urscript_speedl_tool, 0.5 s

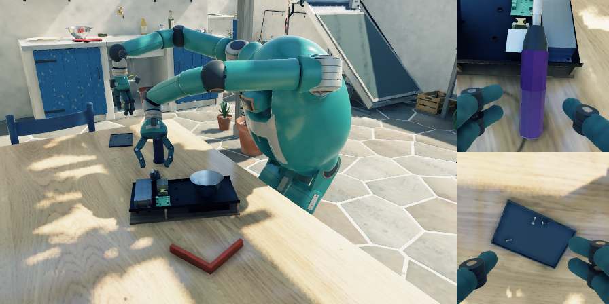R -440 453 1503, 0 100 0, 65 0 -76, 69, tips 0 -44 144, 12 43 145, -12 42 145. L -235 509 1090, 10 77 -64, -99 0 -16, 59, tips 0 39 146, 12 -37 147, -12 -37 146. Base. Camera 590, 1 39 92, 100 -1 0

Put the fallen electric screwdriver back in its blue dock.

speedl(in_tool([0.000, 0.000, 0.000, 0.00, 0.00, 0.00]), a=5) # right
rq_move(114) # right
set_thumb([0.000, 0.000, 0.000]) # right
set_index([0.000, 0.000, 0.000]) # right
set_middle([0.000, 0.000, 0.000]) # right
speedl(in_tool([-0.002, 0.000, 0.045, 0.00, 0.00, 0.00]), a=5) # left
rq_move(135) # left
set_thumb([0.000, 0.000, 0.000]) # left
set_index([0.000, 0.000, 0.000]) # left
set_middle([0.000, 0.000, 0.000]) # left
set_base([0.000, 0.000, 0.000])
